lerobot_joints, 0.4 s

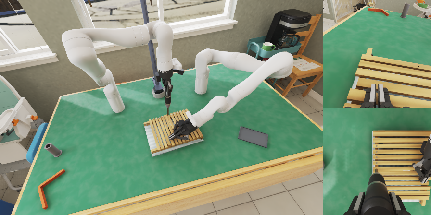R joints 10 45 -88 93 -135 -86 -7, 281 20 265, 0 1 -100, 100 7 0, 36. L joints -29 78 -62 117 2 0 80, 456 -1 69, 7 -86 -50, -97 -17 15, 3. Camera 908 -95 795, -69 8 -72, 21 97 -10
{"right_j1.pos": 10.5, "right_j2.pos": 44.5, "right_j3.pos": -87.9, "right_j4.pos": 93.4, "right_j5.pos": -135.3, "right_j6.pos": -85.8, "right_j7.pos": -7.2, "right_grip.pos": 42, "left_j1.pos": -29.5, "left_j2.pos": 78.5, "left_j3.pos": -62.0, "left_j4.pos": 117.3, "left_j5.pos": 1.8, "left_j6.pos": -0.1, "left_j7.pos": 80.3, "left_grip.pos": 3}

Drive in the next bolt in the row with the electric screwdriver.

{"right_j1.pos": 11.0, "right_j2.pos": 44.8, "right_j3.pos": -87.3, "right_j4.pos": 93.6, "right_j5.pos": -135.0, "right_j6.pos": -85.6, "right_j7.pos": -7.4, "right_grip.pos": 31, "left_j1.pos": -29.3, "left_j2.pos": 78.5, "left_j3.pos": -61.8, "left_j4.pos": 117.2, "left_j5.pos": 1.8, "left_j6.pos": -0.1, "left_j7.pos": 80.2, "left_grip.pos": 8}
